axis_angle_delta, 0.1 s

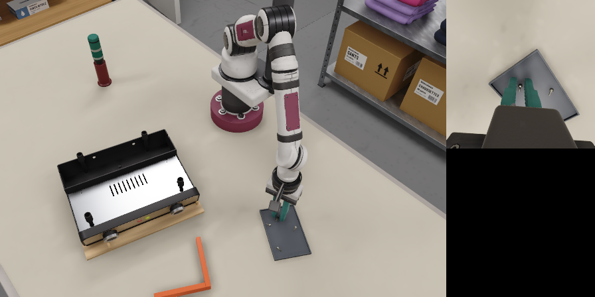R 183 361 16, 0 0 -100, -32 95 0, 12. Camera 692 695 970, -44 -48 -76, -75 66 1

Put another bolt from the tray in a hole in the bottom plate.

position: 0.2 0.0 0.2; rotation: 0.27 -0.96 0.00 4.2
